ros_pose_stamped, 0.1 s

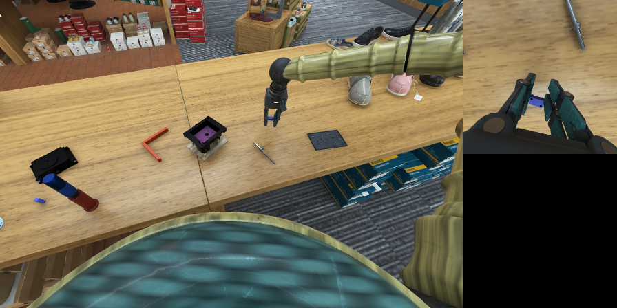R 756 -136 65, 0 0 -100, 4 100 0, 27. Base. Camera 124 3 663, 59 3 -81, 6 -100 0
pose: {position: {x: 0.7555, y: -0.1362, z: 0.0649}, orientation: {x: 0.021, y: 1.000, z: 0.002, w: 0.002}}
gripper: {position: 0.0270}
base: {forward: 0.0000, left: 0.0000, turn_left: 0.000}

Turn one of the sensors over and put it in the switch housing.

pose: {position: {x: 0.7511, y: -0.1172, z: 0.1048}, orientation: {x: 0.154, y: 0.988, z: 0.000, w: -0.002}}
gripper: {position: 0.0161}
